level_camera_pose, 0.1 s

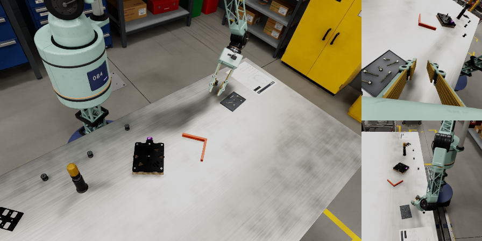R 297 947 1047, -35 68 -65, -93 -20 30, 40. Base. Camera 1011, 7 76 64, 100 -9 0
R574737512465568435407480530040 B500500500

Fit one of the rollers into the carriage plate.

R575736514462578449408473526040
